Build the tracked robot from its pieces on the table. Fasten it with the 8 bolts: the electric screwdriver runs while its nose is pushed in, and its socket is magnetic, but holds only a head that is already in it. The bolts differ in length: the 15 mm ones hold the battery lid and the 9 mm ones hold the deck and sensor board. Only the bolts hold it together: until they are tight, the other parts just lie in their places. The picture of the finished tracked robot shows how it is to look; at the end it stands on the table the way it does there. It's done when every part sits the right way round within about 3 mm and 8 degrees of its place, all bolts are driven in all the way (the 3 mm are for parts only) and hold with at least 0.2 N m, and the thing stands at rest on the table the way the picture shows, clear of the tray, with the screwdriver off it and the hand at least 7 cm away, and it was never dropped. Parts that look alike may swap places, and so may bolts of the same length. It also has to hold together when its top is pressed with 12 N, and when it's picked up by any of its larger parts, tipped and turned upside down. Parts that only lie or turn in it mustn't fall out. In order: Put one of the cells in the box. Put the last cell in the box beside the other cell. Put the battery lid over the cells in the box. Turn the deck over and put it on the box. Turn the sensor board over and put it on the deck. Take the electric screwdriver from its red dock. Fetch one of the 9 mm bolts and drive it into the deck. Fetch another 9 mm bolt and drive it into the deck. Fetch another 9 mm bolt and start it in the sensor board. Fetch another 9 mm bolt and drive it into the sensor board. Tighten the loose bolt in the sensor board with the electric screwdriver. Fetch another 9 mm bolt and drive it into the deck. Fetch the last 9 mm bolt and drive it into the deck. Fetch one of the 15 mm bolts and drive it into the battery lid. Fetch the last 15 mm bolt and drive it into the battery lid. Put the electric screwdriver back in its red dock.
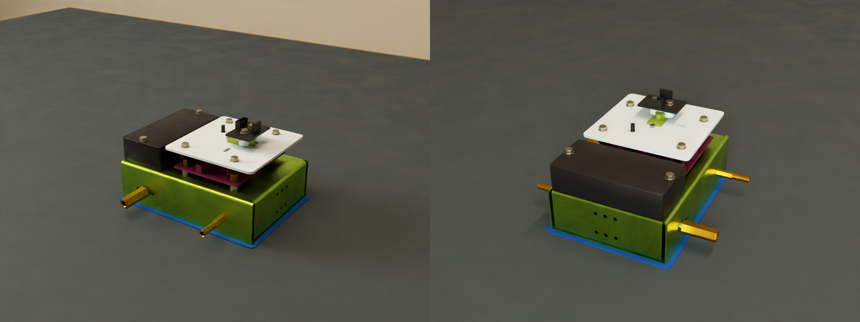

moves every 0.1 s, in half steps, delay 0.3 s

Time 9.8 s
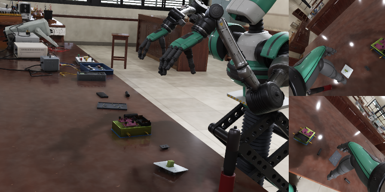C515 R520568669500600500406500465096t515488623i521606624m504606625r487607622l472604602e577514756 L536559546500600500593500535096t515512623i521394624m504394625r487393622l472396602e610575540

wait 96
Ri499500500m500493500r500499500
Ri497500500m500467494r500480501l501492504
Ri495500500m501445473r501448487l503463506
Ri495500500m502449457r502437457l507439486
Rm502472461r502458447l506447460
Rm501491478r502486461l505473456
Rm500497492r501499487l501496474
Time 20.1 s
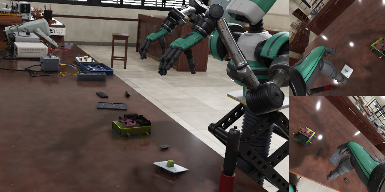C515 R520568669500600500406500465086t515488623i518605624m504572618r488582622l473591608e577514756 L536559546500600500593500535096t515512623i521394624m504394625r487393622l472396602e610575540

Rm500500494r500500498l500500491
Rr500500498
R499500501r500501497l500500498
R493500504499500501500r500500498l500500498
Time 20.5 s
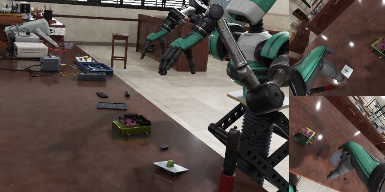C515 R520567669500600500406500465071t515488623i515605624m506543578r490540570l479539564e577514756 L536559546500600500593500535096t515512623i521394624m504394625r487393622l472396602e610575540

R484504509497502506500r500500498
R475508515495502507500r500500499l500500498e495532515
R465512521494504508500
R457516527492504512500e496560523
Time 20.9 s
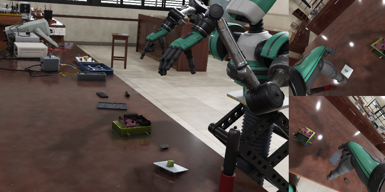C515 R520568669500600500406500465072t515488623i515605624m506544574r490540567l479539562e577514757 L536559546500600500593500535096t515512623i521394624m504394625r487393622l472396602e610575540

R449524531492506515500
R446532533492508515500e498588524
R445540538492508518500
R446552536492510518500e502610517
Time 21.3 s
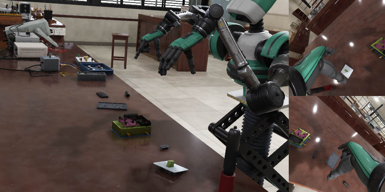C515 R512570673493600496406492467072t515488623i515605624m506544574r490540566l478539560e577523761 L536559546500600500593500535096t515512623i521394624m504394625r487393622l472396602e610575540

R451556532495510518500e508602509
R458566528497510517500
R465576521497512517500e517620489
R471580513497512517500e522628480
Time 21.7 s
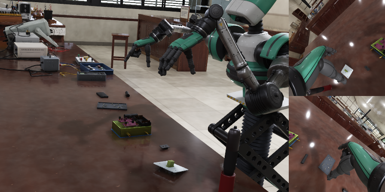C515 R500579680481598490406479474072t515488623i515605624m506544574r490540566l478539560e576544765 L536559546500600500594500535096t515512623i521394624m504394625r487393622l472396602e610576540

R480578502499510517500e525622471 L500498500
R490578493501510516500e527614461
R496570481499510514500e530604453
R504564475501508513500e532594449
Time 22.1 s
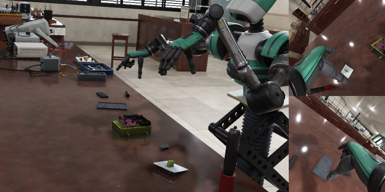C515 R491596685468594489408466483072t515488623i515605624m506544574r490540566l478539560e581575762 L536559546500600500593500535096t515512623i521394624m504394625r487393622l472396602e610576540

R508554468502506511500e530582447
R511546465501506510500e530572447
R511536465501506510500e529558449
R513528467501504507500e526548454
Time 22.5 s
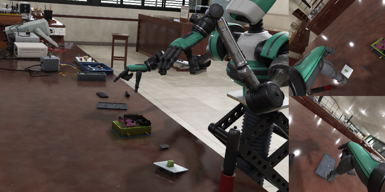C515 R490609682459591492410458488072t515488623i515605624m506544574r490540566l478539560e586590754 L536558546500600500594500535096t515512623i521394624m504394625r487393622l472396602e610575540

R512520469501502507500
R511514476500502506500e517528471
R508508485500502503500
hold
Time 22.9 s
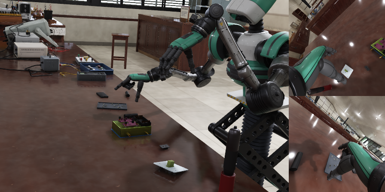C515 R492617674453588494412453491072t515488623i515605624m506544574r490540566l478539560e592603743 L536558546500600500594500535096t515512623i521394624m504394625r487393622l472396602e610575540

hold
R500498500
hold
hold
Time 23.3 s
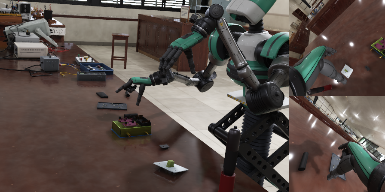C515 R494619671451587495413451491072t515488623i515605624m506544574r490540566l478539560e594607739 L536559546500600500593500535096t515512623i521394624m504394625r487393622l472396602e610575540

R500500500 L500500500
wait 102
Ri500498501
R500500494499506499500t500506502i500488502
R500504489497516494500t500511501i500483501
R501506480496526490500t500511501
R502508476493532487500t500511500i500490500
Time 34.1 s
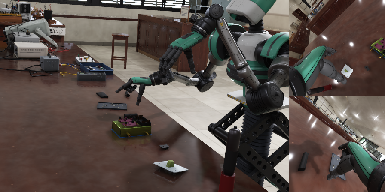C515 R493619671451587495413451492071t515488623i515604624m506544574r490540566l478539560e594607739 L536559546500600500594500535096t515512623i521394624m504394625r487393622l472396602e610575540

R502506473492534486500t500511500i500489500
R502506473492534486500t500512500i500487500
R501506475493534487500t500511500i500489500
R501506475493534487500t500510500i500495500
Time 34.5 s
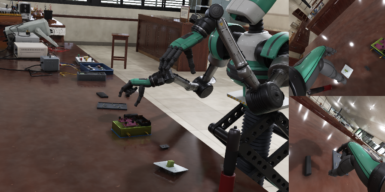C515 R494621667457590500410458511048t515502625i515586625m506544574r490540566l478539560e592613728 L536559546500600500593500535096t515512623i521394624m504394625r487393622l472396602e610575540

R500506473492532486500t500510500i500497500
R500508473492532486500t500501500i500496500e468496437
R501508475492534486500t500509498i501485497m500500498r500500498l501501498e459488450
R501508477493534487500t502520495i503476494m500500497r500500497l501500497
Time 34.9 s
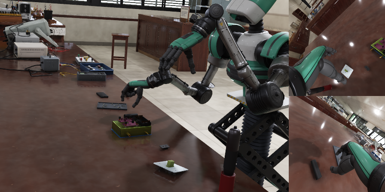C515 R494622661469595504413470538027t515517625i515574625m506544574r490540566l478539560e587617707 L536559546500600500593500535096t515512623i521394624m504394625r487393622l472396602e610575540

R501508477495534486500t502526493i503476492m500500497r500500497l501500497
R501508477494534484500t499496501i498512502m500500502r500500502l500500501
R500506476492534486500m500500502r500500502l500500502
R501506477492532486500i498520505m500500502
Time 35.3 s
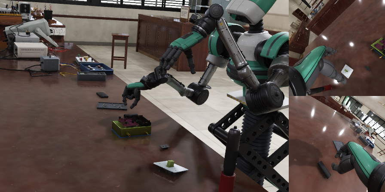C515 R495625656480598506423481561000t517535621i518551620m506544571r490540563l479539557e580614695 L536559546500600500593500535096t515512623i521394624m504394625r487393622l472396602e610575540

R501506477492532486500m500500501r500500501e472474455
R499508479493534487500e466470463
R499506482493530487500
R501506483495526488500e496478449
